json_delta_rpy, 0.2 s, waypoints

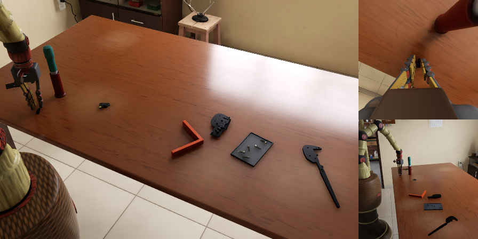R 236 493 36, 0 0 -100, 89 -45 0, 17. Base. Camera 123 -770 901, 41 64 -65, 84 -54 0

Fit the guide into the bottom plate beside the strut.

{"arm": {"position": {"x": -2.8, "y": -6.7, "z": -8.9}, "rotation": {"roll": -0.1, "pitch": 0.1, "yaw": 0.0}}}
